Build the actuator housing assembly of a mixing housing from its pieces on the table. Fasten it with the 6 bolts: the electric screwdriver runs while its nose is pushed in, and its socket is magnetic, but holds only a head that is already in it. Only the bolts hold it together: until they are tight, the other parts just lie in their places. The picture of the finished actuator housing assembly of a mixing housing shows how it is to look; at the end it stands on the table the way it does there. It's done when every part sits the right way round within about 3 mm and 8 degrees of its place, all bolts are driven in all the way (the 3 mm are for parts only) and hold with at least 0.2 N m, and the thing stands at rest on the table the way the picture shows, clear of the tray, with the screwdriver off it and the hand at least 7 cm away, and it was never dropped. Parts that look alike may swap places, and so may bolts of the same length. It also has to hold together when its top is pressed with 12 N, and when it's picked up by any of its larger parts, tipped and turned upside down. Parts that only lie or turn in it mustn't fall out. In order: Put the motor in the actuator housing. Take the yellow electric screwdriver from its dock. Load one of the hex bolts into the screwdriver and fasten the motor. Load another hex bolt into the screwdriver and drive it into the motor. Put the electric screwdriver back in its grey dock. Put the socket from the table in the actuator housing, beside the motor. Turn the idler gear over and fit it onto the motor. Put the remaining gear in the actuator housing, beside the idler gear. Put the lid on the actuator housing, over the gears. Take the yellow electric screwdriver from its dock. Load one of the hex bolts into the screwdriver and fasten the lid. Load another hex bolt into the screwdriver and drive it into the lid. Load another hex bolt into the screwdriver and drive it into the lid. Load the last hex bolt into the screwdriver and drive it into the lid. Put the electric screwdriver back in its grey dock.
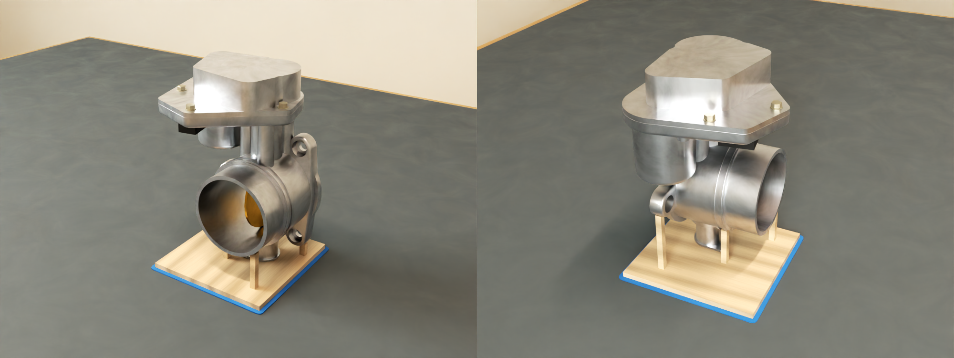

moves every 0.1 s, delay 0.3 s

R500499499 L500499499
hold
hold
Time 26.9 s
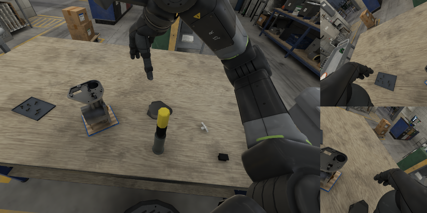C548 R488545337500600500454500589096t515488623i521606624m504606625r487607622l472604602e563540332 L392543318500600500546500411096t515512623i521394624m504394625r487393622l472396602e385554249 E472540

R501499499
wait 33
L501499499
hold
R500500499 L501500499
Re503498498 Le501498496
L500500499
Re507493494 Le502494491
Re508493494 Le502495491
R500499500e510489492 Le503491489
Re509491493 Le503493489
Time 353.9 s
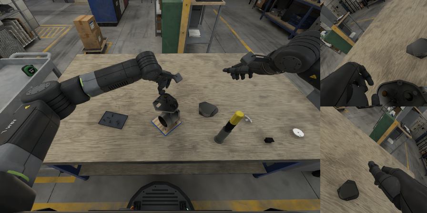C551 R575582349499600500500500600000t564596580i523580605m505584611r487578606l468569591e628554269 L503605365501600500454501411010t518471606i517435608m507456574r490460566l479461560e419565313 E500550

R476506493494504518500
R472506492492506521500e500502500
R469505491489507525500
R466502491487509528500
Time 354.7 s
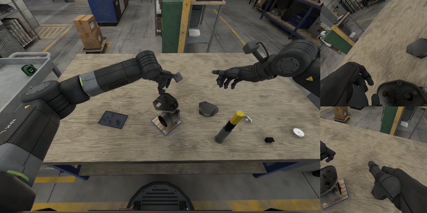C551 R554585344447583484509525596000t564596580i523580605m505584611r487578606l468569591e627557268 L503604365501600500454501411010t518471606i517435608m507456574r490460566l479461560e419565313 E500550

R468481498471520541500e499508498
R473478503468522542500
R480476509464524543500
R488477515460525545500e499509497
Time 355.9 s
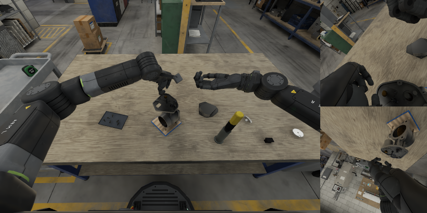C551 R543566364442452566435576497000t564596580i523580605m505584611r487578606l468569591e627567265 L503605365501600500454500411010t518471606i517435608m507456574r490460566l479461560e419565313 E500550

R518466515476524537500
R515467508477521534500e499495506
R513475501476519534500
R511484495475517533500
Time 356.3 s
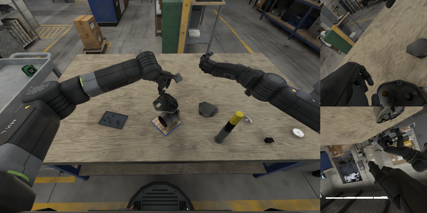C551 R555558375495471596404527504000t564596580i523580605m505584611r487578606l468569591e626566266 L503605365501600500454501411010t518471606i517435608m507456574r490460566l479461560e419565313 E500550

R509494491474517532500
R507504487472516532500
R506515483469516532500e500494503
R505525479467516532500
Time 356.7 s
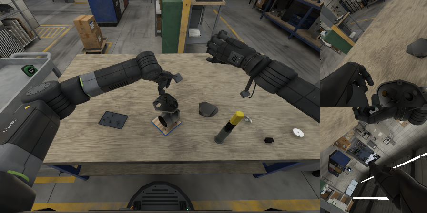C551 R561553375524509597404487525000t564596580i523580605m505584611r487578606l468569591e626565268 L503605365501600500454501411010t518471606i517435608m507456574r490460566l479461560e419565313 E500550

R505532475465517532500
R503538472465518530500
R502537470466519528500
R500534469468518524500
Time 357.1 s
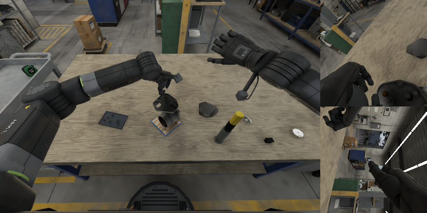C551 R564564367528559576423467555000t564596580i523580605m505584611r487578606l468569591e626564269 L503605365501600500454501411010t518471606i517435608m507456574r490460566l479461560e419565313 E500550

R499529469471517521500
R498524470474516517500
R498519473477514513500
R498514476480512510500
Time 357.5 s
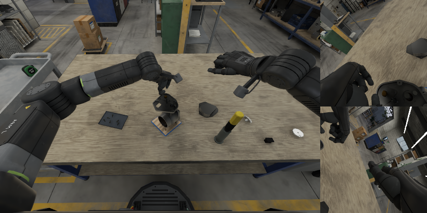C551 R564578356517589541448473581000t564596580i523580605m505584611r487578606l468569591e626564269 L503605365501600500454501411010t518471606i517435608m507456574r490460566l479461560e419565313 E500550

R498511480484510508500
R498507484488508506500
R498504488492505504500
R498502492495503502500
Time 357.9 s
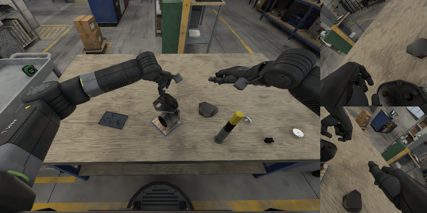C551 R564587344504600509469493595000t564596580i523580605m505584611r487578606l468569591e626565268 L503605365501600500454501411010t518471606i517435608m507456574r490460566l479461560e419565313 E500550

hold
hold
hold
hold
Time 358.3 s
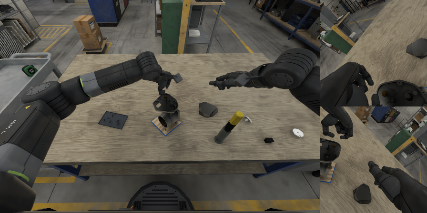C551 R563588341501600500474500597000t564596580i523580605m505584611r487578606l468569591e626565268 L503605365501600500454501411010t518471606i517435608m507456574r490460566l479461560e419565313 E500550

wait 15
R499498499 Lt500498500i500501500
R500494500500501504500 L495494498501497500500
R501488502500502509500 L490489498501492499500t500493498i501506498m500500498r500499499l500500499
R503481503500504516500 L479488497502486497500t501487494i502512494m500500497r500500497l501500497
R504475505500506522500 L467492496503480495500t502484492i503515492m500500497r500500497
R506476511500507527500 L455497496503476495500t501490496i502509496m500500497r500500497l501499497
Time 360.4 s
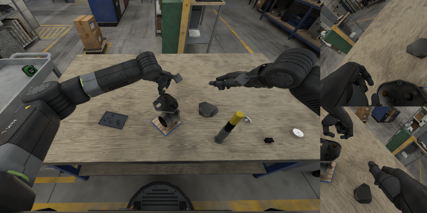C551 R563587341498600500475499597000t564596580i523580605m505584611r487578606l468569591e627564267 L502604365501600501456501410008t518469606i518436607m507456574r490460566l479461560e418564312 E500550

R508480518500508530500 L448499496503473494500t499509504i498492505m499500502r500500502l500500502
R510489526500508531500 L446501496503472494500t499510504i498492505r500500502
R510496531500508531500 L448504496504472494500m500500502r500500502
R509500534500508531500 L451513496504471495500m500500502r500500502l500500501e475510482
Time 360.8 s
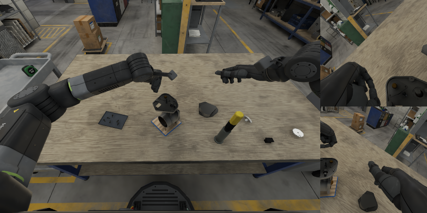C551 R564579345468595501483493598000t564596580i523580605m505584611r487578606l468569591e629562261 L489601364506600505482506402000t519458602i520446603m507456570r490460562l479461556e407567308 E500550

R508502533500509531500 L452522496504471495500
R509502525500509530500 L454529496503471494500
R511501514500509531500 L456532495503471494500
R509501495501508530500 L460534496504472494500
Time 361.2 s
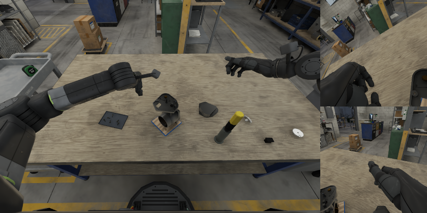C551 R567577357433574506498490599000t564596580i523580605m505584611r487578606l468569591e628568260 L470605363511598514520511403005t518468606i518438608m506457574r490460566l479461559e397571300 E500550

R504502478501508529500 L463534496504474495500e493517485
R500503467500507527500 L464533497504475495500
R498502464500506526500 L464530497503476496500
R497502462500506524500 L464529497503476495500
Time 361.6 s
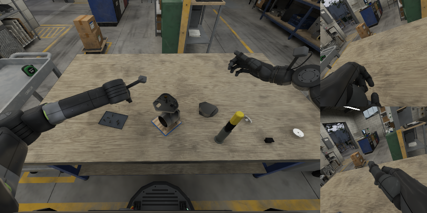C551 R570577362412545514511491599000t564596580i523580605m505584611r487578606l468569591e628574256 L456615362512597522552512416005t518468606i518438608m506457574r490460566l479461559e393577294 E500550

R497502454500504519500 L462531497503475495500
R496505449500503513500e484523444 L461534496504473494500
R496515457500501507500 L462535496504473495500
R497526471 L467535496503476495500e503513491
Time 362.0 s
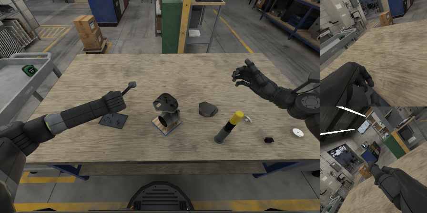C551 R569577347403509524524498597000t564596580i523580605m505584611r487578606l468569591e626584234 L440629362510595531580511441006t518468606i518438608m506457574r490460566l479461559e390585287 E500550

R497534486 L478536498502484497500
R497536495 L489536500501491498500
R497531500 L497530501
R498524501 L498522501
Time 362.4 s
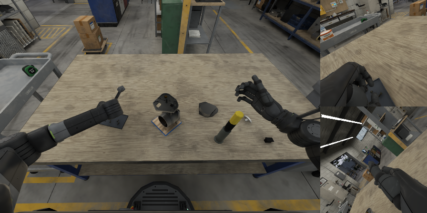C551 R569582334404501527527500596000t564596580i523580605m505584611r487578606l468569591e621590222 L428641361505593537595507468006t518468606i518438608m506457574r490460566l479461559e391590284 E500550

R498513500 L499511500
hold
hold
hold
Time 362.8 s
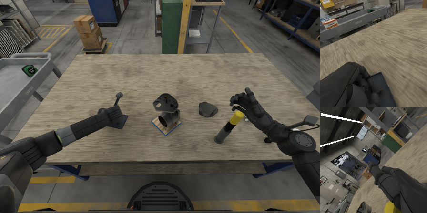C551 R568595332403500526526500597000t564596580i523580605m505584611r487578606l468569591e613600219 L425654361504592538597506476006t518468606i518438608m506457574r490460566l479461559e394594282 E500550

hold
hold
hold
hold
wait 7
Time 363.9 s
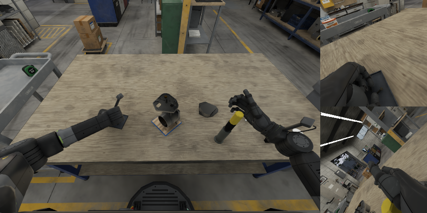C551 R568595332403501526526500597000t564596580i523580605m505584611r487578606l468569591e613600219 L425654361504592538597506476006t518468606i518438608m506457574r490460566l479461559e394594282 E500550

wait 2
R500502501
R500509501
R498515501e494507500
R494516497
R490512494
R488507491
R487502490
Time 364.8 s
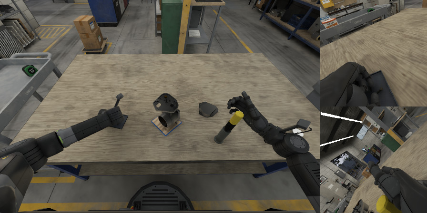C551 R567600332403500526526500597000t564596580i523580605m505584611r487578606l468569591e611602219 L425654361504592538597506476006t518468606i518438608m506457574r490460566l479461559e394594282 E500550

R487499489
R489499491
hold
hold
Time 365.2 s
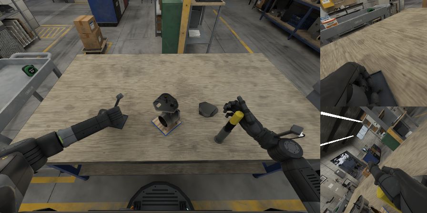C551 R563602329403501526526500597000t564596580i523580605m505584611r487578606l468569591e609603216 L425654361504592538597506476006t518468606i518438608m506457574r490460566l479461559e394594282 E500550

R499499500
Ri500488494m500487493r501488493
Ri499487493m500486492r501486492
Ri499488492m500487491r501487492
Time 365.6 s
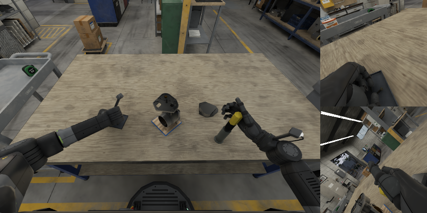C551 R561602327403501526526500597000t564596580i523580605m505584611r487578606l468569591e608603214 L425654361504592538597506476006t518468606i518438608m506457574r490460566l479461559e394594282 E500550

Ri500490491m500489490r500489490
Ri500491490m500490490r500491490
Ri500492490m500491489r500492489
Ri500494490m500493489r500494489
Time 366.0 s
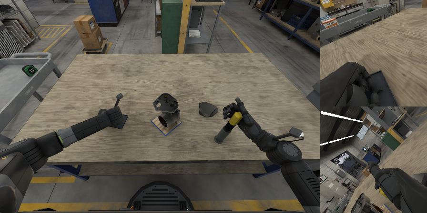C551 R561602327403501526526500597000t564596580i522564595m505567600r488561595l468569591e608603214 L425654361504592538597506476006t518468606i518438608m506457574r490460566l479461559e394594282 E500550

Ri500494490m500493489r501494489
Ri500494489m500493488r500496494
Ri500497495m500493488r500501502
Ri500500501m500496492r500500499l501496496
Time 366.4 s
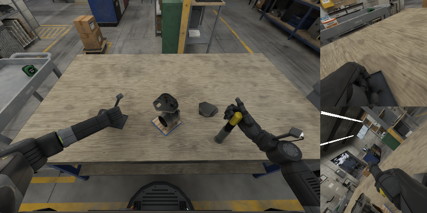C551 R561602327403501526526500597000t564596580i522554581m505556585r488552581l468569591e608603214 L425654361504592538597506476006t518468606i518438608m506457574r490460566l479461559e394594282 E500550

Ri500500499m500500499r500500499l501495496
Ri500500499m500500499l501495497
Rr500499498l501496498
Ri500499498l501496498
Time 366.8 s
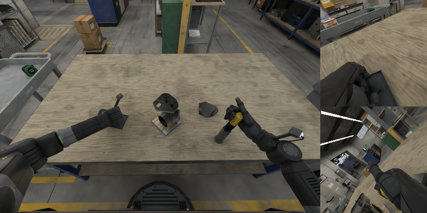C551 R561602327403501526526500597000t565596580i522552579m505550578r488551580l469565588e608603214 L425654361504592538597506476006t518468606i518438608m506457574r490460566l479461559e394594282 E500550

Ri500499497m500499497r500499497l500496498
Rl500497498
Ri500499497m500499497l500498498
Rm500499497
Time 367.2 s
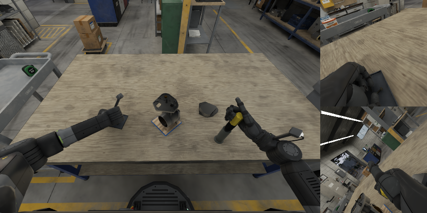C551 R561602327403501526526500597000t565596580i522551578m505551579r488550579l470560586e608603214 L425654361504592538597506476006t518468606i518438608m506457574r490460566l479461559e394594282 E500550

Rl500499499
Ri500499497m500499497r500499497
Rl500499499
hold
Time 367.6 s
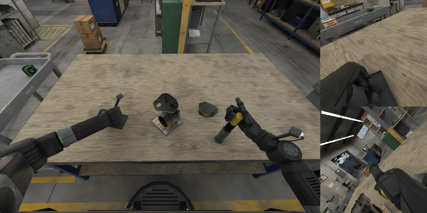C551 R561602327403501526526500597000t565596580i522551577m505550578r488550579l470558584e608603214 L425654361504592538597506476006t518468606i518438608m506457574r490460566l479461559e394594282 E500550

Rm500499497
Ri500499497l500499499
hold
Rr500499497
Rl501499499
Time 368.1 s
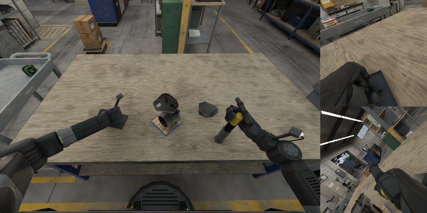C551 R561602327403501525525499597000t565596580i522550577m505550578r488550578l469557583e608603214 L425654361504592538597506476006t518468606i518438608m506457574r490460566l479461559e394594282 E500550

hold
Rm500499497
Rl500499499
hold
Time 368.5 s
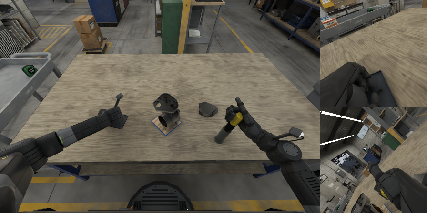C551 R561602327403501525525499597000t565596580i522550577m505549578r488549578l470556581e608603214 L425654361504592538597506476006t518468606i518438608m506457574r490460566l479461559e394594282 E500550

Rl500499499
Rl500499499
hold
Rl500499499
hold
Rl500499499
L500500502
Rl500499499 L501501506
L501504507
Rl500499499 L500507505
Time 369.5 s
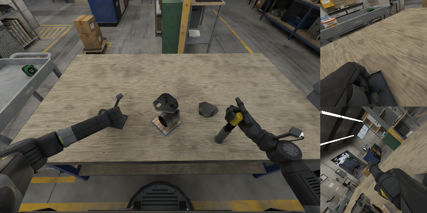C551 R561602327403501525525499597000t565596580i522550577m505549578r488549578l470554579e608603214 L425654361504592538597506476006t518468606i518438608m506457574r490460566l479461559e394594282 E500550

L499507502
Ri500499497 Le501498502
Rl500499499
hold
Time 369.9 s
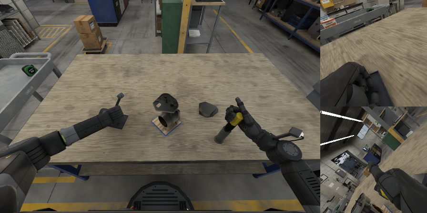C551 R561602327403501525525499597000t565596580i522550577m505549578r488549578l470554578e608603214 L425656363504592538597506476006t518468606i518438608m506457574r490460566l479461559e396595283 E500550

hold
Rm500499496r500499497
L499500500
L500502500
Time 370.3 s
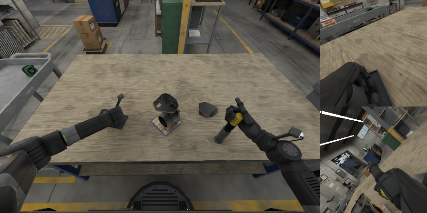C551 R561602327403501525525499597000t565595580i522549577m505549578r488549578l470553578e608603214 L425657363504592538597506476006t518468606i518438608m506457574r490460566l479461559e396595284 E500550

L500504499
L500504499
L499504499
L499503499
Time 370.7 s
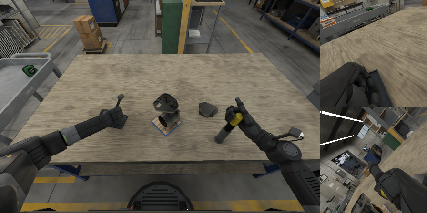C551 R561602327403501525525499597000t565595580i522549577m505549577r488548578l470553578e608603214 L425658364504592538597506476005t518468605i518438608m506457574r490460566l479461559e396595284 E500550

L499502499t499498501i500504500
Ri500499497 Lt499500501i500502500r500500499
Lt500497500i501504498m500500497r500500497l500499498
Lt500495499i501505498l500500497
Li501504498m500500497r500500497l501500497
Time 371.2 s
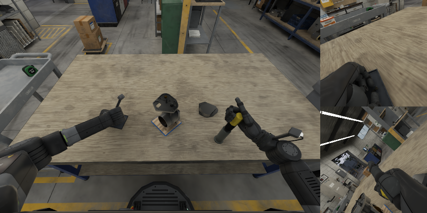C551 R561602327403500525525499597000t565595580i522549577m505548577r488548578l470553578e608603215 L425658364504592538597506476003t518467605i518440608m506457574r490460566l479461559e396595284 E500550

Li500503499m500500497r500500497l501500498
Lt499499501i500501500m500500497r500500497l500500498
L499501500t499498500i500501500m500500497r500500497l500500498
Lt499498500i500502500m500500497r500499497l500500498
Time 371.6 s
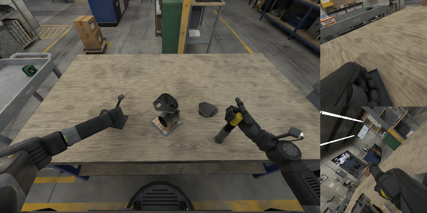C551 R561602327403501525525499597000t565595580i522549576m505548577r488548578l470553578e608603214 L425658363504592538597506476000t519462604i519444606m506457571r490460563l479461556e396595284 E500550

Lt499498500m500500497r500499497l500499498
L499502499t500498500m500500497l500499498
Lt500497500i501503499m500500497r500499498
Lm500499498l500499499
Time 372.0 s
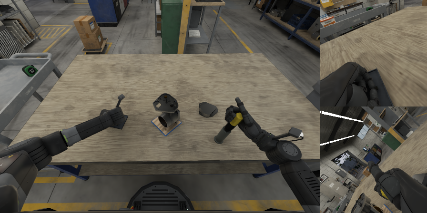C551 R561602327403501525525499597000t565595580i522549576m505548577r488548578l470553578e608603215 L425658364504592538597506476000t519461604i519445606m506457567r490460559l479461554e396595284 E500550

L499502500r500499499
Lm500499499r500499499l500499499
L499502500
Lr499499499
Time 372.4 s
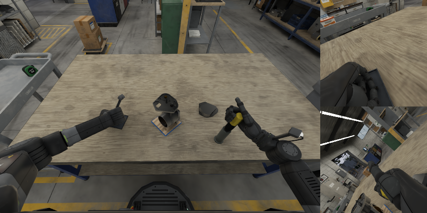C551 R561602327403501525525499597000t565595580i522549576m505548577r488548578l470553578e608603215 L425658364504592538597506476000t519460604i520446606m506456563r490458557l479459552e396595284 E500550

L499501500
hold
hold
Lt500497499
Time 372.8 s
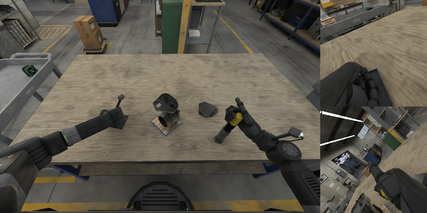C551 R561602327403501525525499597000t565595580i522549576m505548577r488548578l470553578e608603215 L425658364504592538597506476000t519460604i520446606m506455563r490457556l478458551e396595284 E500550

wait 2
Le545567451
hold
Li500504498
Rr500499497
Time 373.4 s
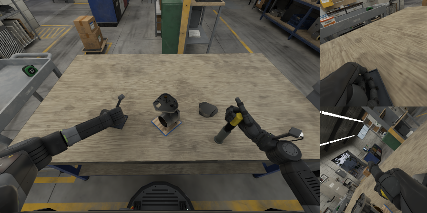C551 R561602327403501525525499597000t565595580i522549576m505548577r488548578l470553578e608603215 L425658363504592538597506476000t519460604i520446606m506455563r489457556l478458551e396595284 E500550

Lt500497499
hold
hold
hold
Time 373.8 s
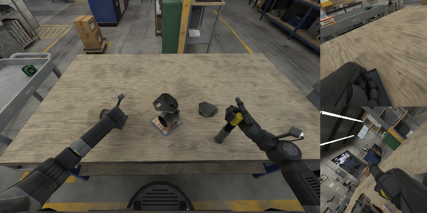C551 R561602327403501525525499597000t565595580i522549576m505548577r488548578l470553578e608603215 L425658364505593538597505476000t519460605i519446606m506455563r489457556l478458551e407612272 E500550

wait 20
R499497499 L499500500
R499491499 L499496500
R499481500 L499491500
R499472500i500499497 L499485500
